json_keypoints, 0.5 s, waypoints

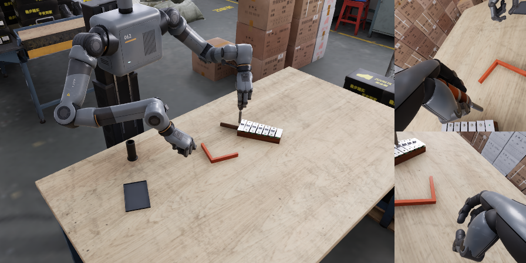R 509 -148 125, -20 16 -97, 91 40 -12, 3, tips 17 33 107, 25 60 109, 6 44 75, -13 41 67. L 542 200 210, -2 2 -100, -71 70 3, 21, tips 16 -27 123, 25 -63 125, 6 -65 125, -14 -43 56. Base. Camera 1245 -892 991, -53 60 -59, 75 66 -1
{"right": {"points": [532.5, -166.6, 241.3, 498.6, -152.4, 126.5, 519.1, -143.2, 123.8], "thumb": [17.3, 32.7, 107.4], "index": [25.1, 60.1, 109.0], "middle": [5.6, 43.6, 75.1], "ring": [-13.1, 40.7, 66.6]}, "left": {"points": [544.4, 197.4, 329.6, 527.4, 214.3, 210.2, 556.3, 185.7, 209.0], "thumb": [16.4, -26.7, 123.2], "index": [24.9, -62.9, 124.8], "middle": [5.6, -64.7, 124.6], "ring": [-13.6, -42.8, 56.2]}, "base": [0.0, 0.0, 0.000]}

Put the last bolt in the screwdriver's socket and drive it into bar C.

{"right": {"points": [499.3, -155.3, 252.9, 489.1, -161.1, 132.9, 508.6, -150.1, 132.8], "thumb": [17.3, 32.6, 108.1], "index": [25.4, 60.2, 108.9], "middle": [5.6, 43.7, 74.5], "ring": [-13.3, 40.7, 66.0]}, "left": {"points": [532.9, 227.4, 308.0, 520.6, 239.6, 188.6, 539.0, 221.1, 187.6], "thumb": [20.0, -59.8, 110.2], "index": [25.0, -48.1, 119.9], "middle": [5.6, -46.7, 115.8], "ring": [-13.4, -42.3, 56.3]}}
